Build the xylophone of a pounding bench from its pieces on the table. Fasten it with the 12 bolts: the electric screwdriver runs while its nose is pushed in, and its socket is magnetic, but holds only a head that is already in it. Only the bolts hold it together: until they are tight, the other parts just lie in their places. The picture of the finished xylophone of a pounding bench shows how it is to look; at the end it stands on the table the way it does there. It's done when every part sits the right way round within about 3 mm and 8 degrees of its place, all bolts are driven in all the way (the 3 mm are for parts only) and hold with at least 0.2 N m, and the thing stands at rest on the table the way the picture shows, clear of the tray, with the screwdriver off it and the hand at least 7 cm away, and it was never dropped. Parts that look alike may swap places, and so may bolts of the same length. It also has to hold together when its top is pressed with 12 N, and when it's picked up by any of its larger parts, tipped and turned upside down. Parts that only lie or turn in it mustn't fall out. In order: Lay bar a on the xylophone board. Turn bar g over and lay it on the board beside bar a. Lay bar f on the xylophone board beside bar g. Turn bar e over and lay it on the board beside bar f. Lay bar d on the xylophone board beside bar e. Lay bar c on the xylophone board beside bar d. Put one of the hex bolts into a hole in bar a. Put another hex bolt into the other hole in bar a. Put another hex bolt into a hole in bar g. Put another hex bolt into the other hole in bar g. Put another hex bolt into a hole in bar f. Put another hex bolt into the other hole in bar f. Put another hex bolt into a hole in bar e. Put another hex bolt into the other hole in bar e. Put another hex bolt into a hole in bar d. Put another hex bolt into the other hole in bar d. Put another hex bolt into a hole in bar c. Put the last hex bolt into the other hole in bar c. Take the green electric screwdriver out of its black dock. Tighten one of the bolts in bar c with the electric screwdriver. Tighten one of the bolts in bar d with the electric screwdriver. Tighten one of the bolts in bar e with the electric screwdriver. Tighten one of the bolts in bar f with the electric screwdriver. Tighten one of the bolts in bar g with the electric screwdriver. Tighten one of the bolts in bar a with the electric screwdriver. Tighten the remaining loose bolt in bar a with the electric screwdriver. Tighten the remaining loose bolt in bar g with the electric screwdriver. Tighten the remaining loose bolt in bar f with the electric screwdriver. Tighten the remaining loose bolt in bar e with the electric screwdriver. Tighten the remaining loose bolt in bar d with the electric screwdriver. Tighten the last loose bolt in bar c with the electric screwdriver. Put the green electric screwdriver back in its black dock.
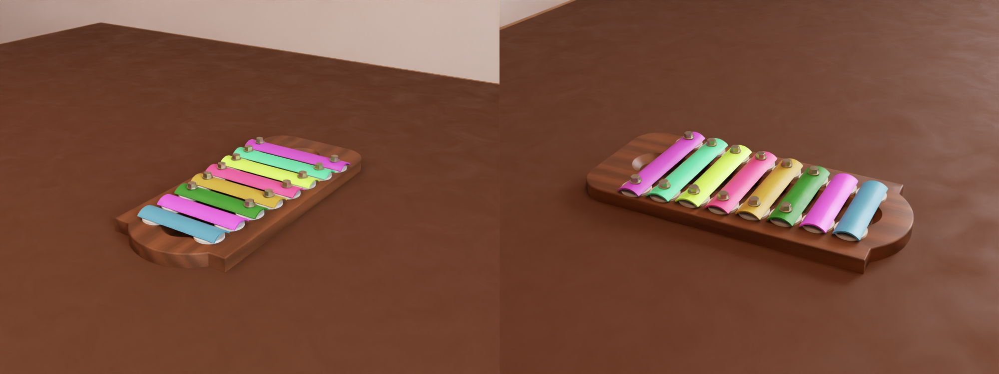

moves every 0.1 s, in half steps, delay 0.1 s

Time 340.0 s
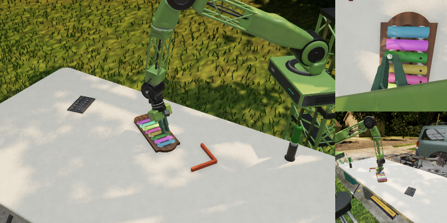C536 R499777583525594475428501430014e511604603

hold
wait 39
R498498499
R493484502499500502500
R485470508500498506500
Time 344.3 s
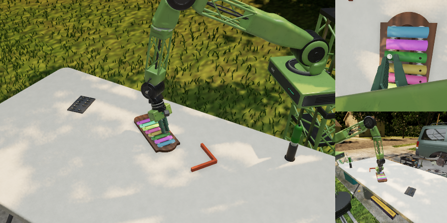C536 R498776583525594475428501430014e511604603

R466462520502496515500
R443464532504494522500
R425476546507492527500
R413488553507492529500
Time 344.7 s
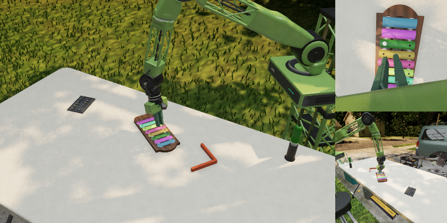C536 R486768590511597479432492427014e515595608

R409500552509494527500
R409504550511494528500
R412504548511492528500
R409500552511492528500
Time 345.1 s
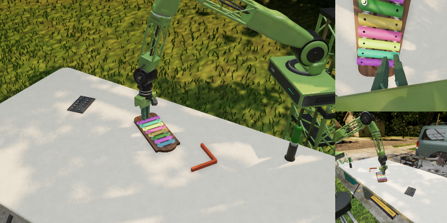C536 R466768601492599486439484423014e513596614

R406498555513492528500
R402498554513492528500
R402500554513492527500
R404500554515494527500
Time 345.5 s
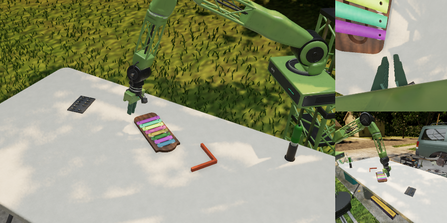C536 R446767614473596494447480417014e511600620

R406500553518494526500
R408500555518494526500
R406500555518494526500
R405500552518494526500
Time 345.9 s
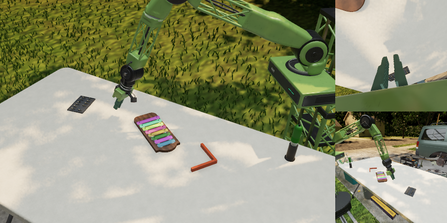C536 R425767626455589505455482413014e508607624

R404500548518494526500
R406498549520494526500
R407498551520494526500
R408498555520496526500
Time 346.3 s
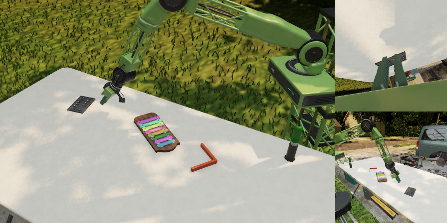C536 R405766637439578514462487408014e504617628

R407500557520496524500
R408502555522496525500
R418508548520498524500
R431516539517498521500
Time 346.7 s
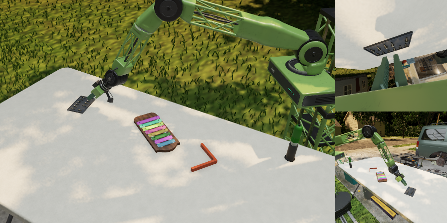C536 R385766650427564523466495406014e500631633

R449520527513498514500
R468522518508500508500
R483520510505500505500
R488516507
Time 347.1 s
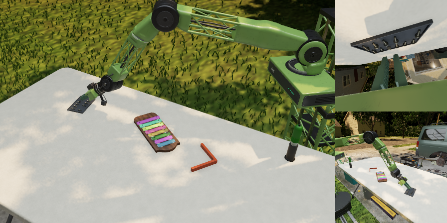C536 R377771654422557527467499406014e497642634

R493512504
R493508502
hold
R499504502
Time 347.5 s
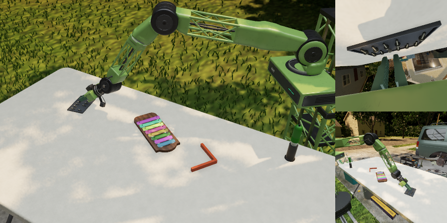C536 R376773655422557527467499406014e497644635

hold
hold
R500500500
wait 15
R498502501
R491504504500498500500
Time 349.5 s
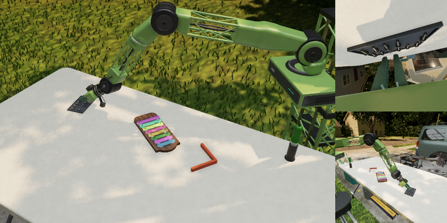C536 R376773655422557527467499406014e497645635

R484508504500496500500
R484510506
R486512505500498500500
R489510503
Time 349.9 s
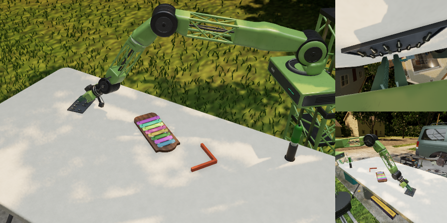C536 R373775656422557526469499405014e496649636

R491508502
R498506501
R499504502
R500502500
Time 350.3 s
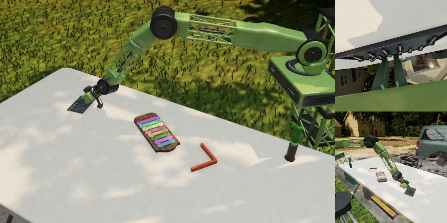C536 R371776657422557525469499405014e496651637

R500504500
hold
R500500500
hold
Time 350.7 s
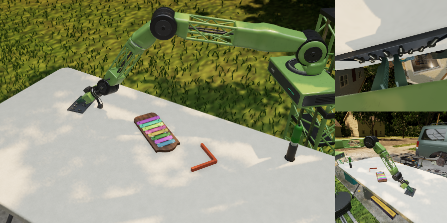C536 R371777657421557525469499405014e496651637

hold
R500500500500498500486
hold
hold
hold
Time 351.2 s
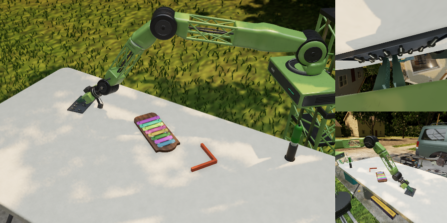C536 R371777657421557524470500405008e496651637

hold
hold
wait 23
R502492499
R507474496498502499500
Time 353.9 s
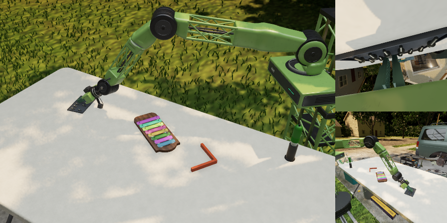C536 R371776657421557525470499405008e496650637

R518456488493502496500
R534446476486504492500
R552452461479506486500
R568470442474508480500
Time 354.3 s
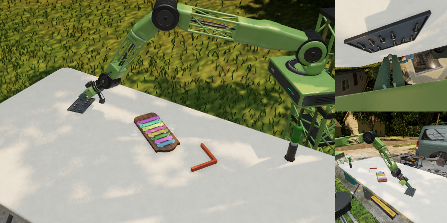C536 R379766651425563521467491406008e499635635

R581488431473508476500
R585500432474508474500
R588502437474510474500
R591504434474510472500
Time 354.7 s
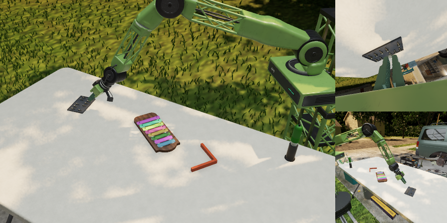C536 R394765638436576513459481411008e502623630

R578502443479508478500
R546502469487504486500
R522504489494502492500
R512502493495502495500
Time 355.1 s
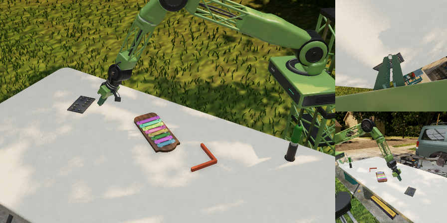C536 R408765629448585505452475416008e505613626

R511500491
R510500492497500497500
R510502492497502497500
R512500493497502497500
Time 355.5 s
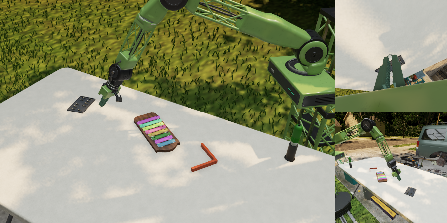C536 R410765627450586504450475417008e506612626

R513500491497500495500
R512502493
R510502492497502497500
R511500491497502497500
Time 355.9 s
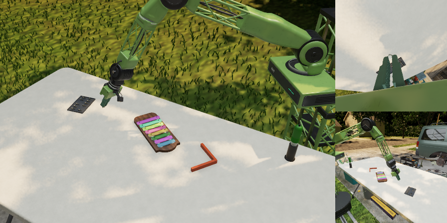C536 R413765625452588502449474418008e506611625

R512500493497502497500
R512502493497502497500
R512502493497502495500
R510500492
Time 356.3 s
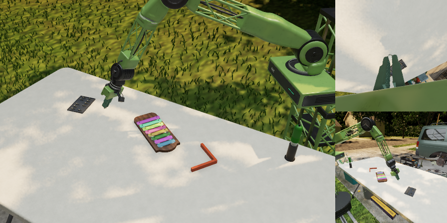C536 R415765624454589501447473419008e507610625

R508500494499500498500
hold
hold
hold
hold
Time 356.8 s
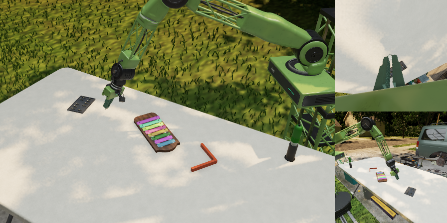C536 R416765623455589500447473420008e507610624

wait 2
R502500499
R505500495498502499500
R508500492499502498500
R512500493497502497500
R512500495
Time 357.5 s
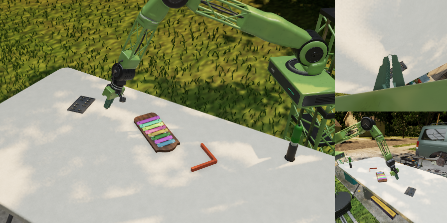C536 R418765621456590499446472421008e507609624

R512500495499500496500
R512500493497502495500
R512498493
R510498492499502496500
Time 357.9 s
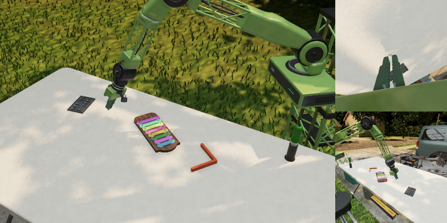C536 R420765620458591498444472422008e508608623

R510500492499502496500
R512500495499502496500
R512500495497502495500
R512500493497502495500
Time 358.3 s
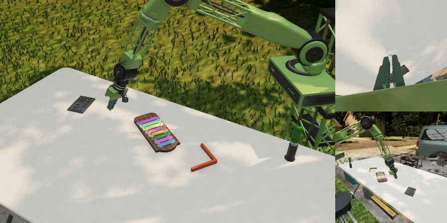C536 R423765619459591497443472423008e508607623

R510500492499502496500
R510500492499502496500
R512500493
R512500493497500495500
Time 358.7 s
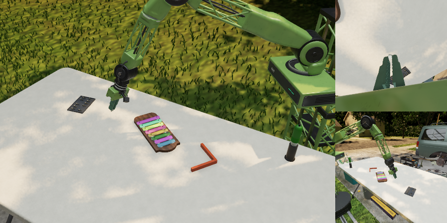C536 R425765617462592496441472424008e509606622

R523500486496502493500
R554502463490508485500
R583502440484512477500
R587498433480512474500
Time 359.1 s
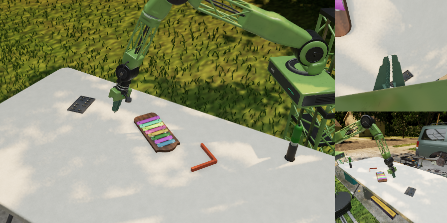C536 R432765613468594493437473427008e509604620

R582498436481512472500
R586500437483512472500
R591504434483514470500
R593500434486514469500
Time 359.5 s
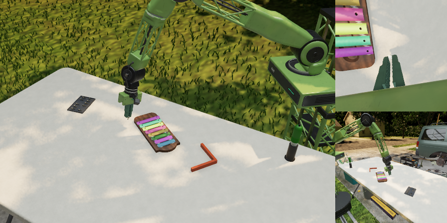C536 R453766596488597481424478439008e512599613

R590498438486512469500
R585500440488512470500
R573504446489510472500
R559512458492506477500
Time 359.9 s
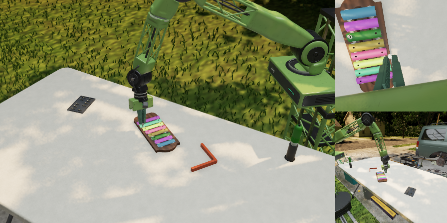C536 R472766583507596472415491449008e513598606

R543516471496504484500
R529516479498502493500
R521514485
R512510493
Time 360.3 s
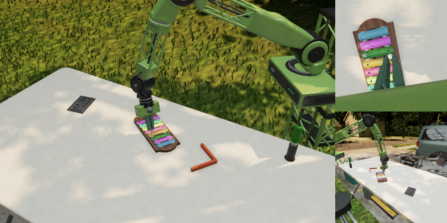C536 R481769576514594469413497451008e512601603

R507508496
R505504497
R505504497
hold
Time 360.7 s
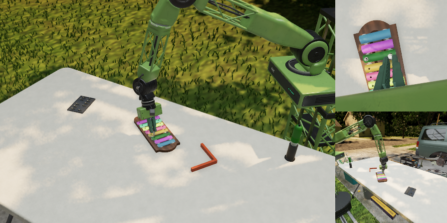C536 R483771575514594468413497451008e512601602

R502502499
hold
hold
hold
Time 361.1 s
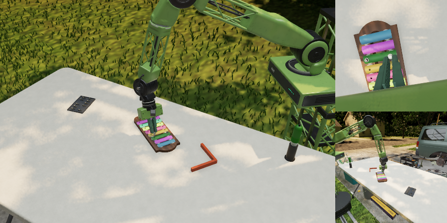C536 R483771575514594468413497451008e512602602

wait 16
R498504499
R496508499
R496510499
R498508499
R500508500
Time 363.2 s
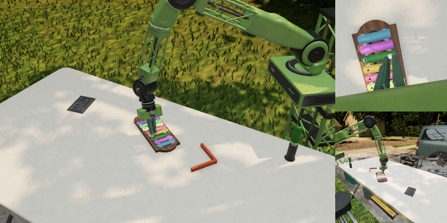C536 R483773575515594468413497451008e511603602

R500508500
R500506500
R501504502
R501504502
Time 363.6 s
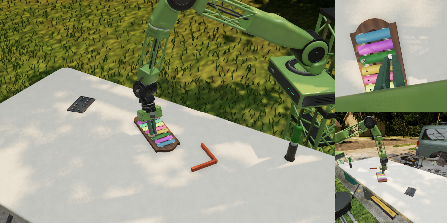C536 R483774575514594468413497451008e511604602

R500502500
R499502498
hold
R501502498
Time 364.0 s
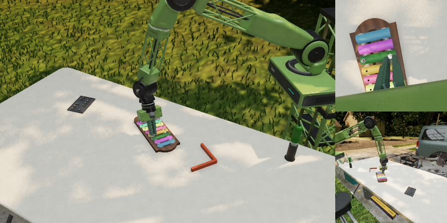C536 R483774575515594468413497451008e511605602

R502502499
hold
R501502502
hold
